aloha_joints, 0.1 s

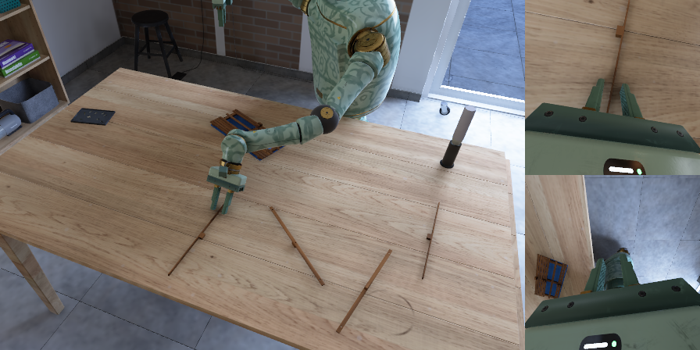R joints 122 60 -88 104 153 -133 -58, 490 -320 267, 1 0 -100, -45 -89 0, 27. L joints 75 36 -55 48 54 -77 -100, 719 487 17, 41 40 -82, 71 -71 0, 30. Torso joints 217. Base. Camera 863 1333 948, -23 -69 -68, -95 32 1
[1.304, 0.629, -0.959, 0.843, 0.950, -1.352, -1.744, 0.27, 2.130, 1.049, -1.527, 1.810, 2.667, -2.328, -1.021, 0.24, 0.217, 0.000, 0.000, 0.000]

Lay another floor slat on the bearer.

[1.305, 0.624, -0.961, 0.832, 0.947, -1.343, -1.749, 0.27, 2.128, 1.051, -1.525, 1.810, 2.666, -2.326, -1.024, 0.24, 0.217, 0.000, 0.000, 0.000]
